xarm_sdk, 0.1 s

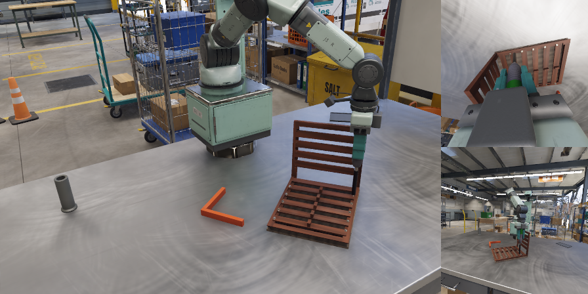R 525 108 172, 1 1 -100, 62 -78 0, 30. Camera 1164 -625 656, -80 40 -44, 47 88 -6
arm.set_servo_cartesian([524.5, 107.8, 172.4, 179.9, -0.8, 38.5])
arm.set_gripper_position(267)

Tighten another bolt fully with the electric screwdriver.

arm.set_servo_cartesian([524.8, 107.7, 173.2, 179.9, -0.8, 38.5])
arm.set_gripper_position(0)
